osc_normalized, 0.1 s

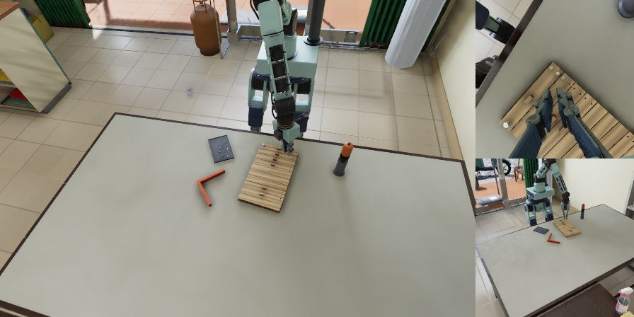R 434 95 71, -10 10 -99, 66 75 1, 11. Base. Camera 1201 130 1025, -57 -20 -80, -23 97 -8

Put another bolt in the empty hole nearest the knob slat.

[-0.022, -0.117, 0.013, -0.036, -0.050, 0.144, 0.80, 0.000, 0.000, 0.000]
